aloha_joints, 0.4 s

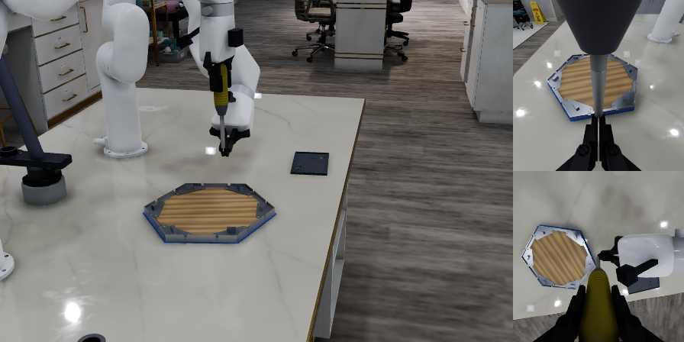R joints 52 25 3 76 -1 78 -113, 410 159 271, 0 1 -100, 20 98 1, 34. L joints -47 10 42 146 66 59 -149, 410 186 94, 0 -85 -52, -100 0 0, 2. Camera 814 -1153 620, -22 89 -39, 97 23 -2
[-0.822, 0.180, 0.727, 2.553, 1.154, 1.027, -2.593, 0.02, 0.914, 0.443, 0.048, 1.329, -0.018, 1.363, -1.977, 0.38]

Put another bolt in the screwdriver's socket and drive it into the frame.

[-0.822, 0.180, 0.727, 2.553, 1.153, 1.028, -2.593, 0.00, 0.892, 0.442, 0.078, 1.333, -0.031, 1.362, -2.243, 0.00]
